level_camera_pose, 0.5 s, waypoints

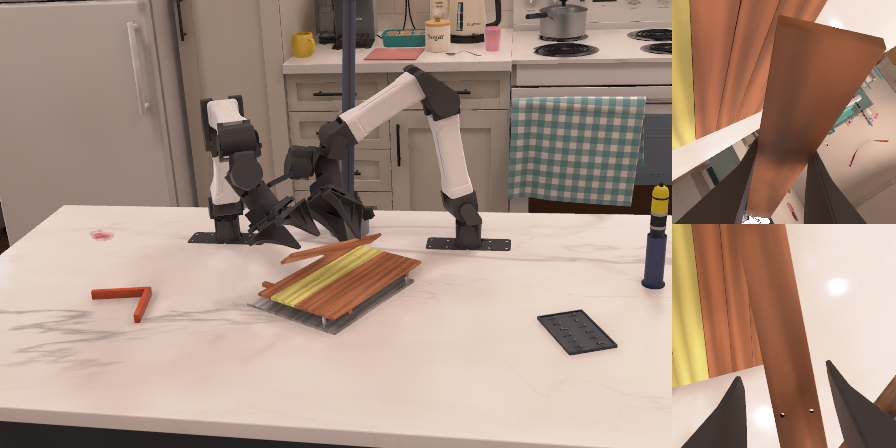R -101 699 1645, 56 80 -21, 72 -60 -35, 55. L -10 750 1744, 8 52 -85, 70 -64 -32, 34. Camera 1634, -2 38 93, 100 6 0
R475675661556580479572440465055 L497687686508552415570436468034

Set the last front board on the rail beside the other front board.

R476675661557580478572440465058 L497687686508551415569435468029
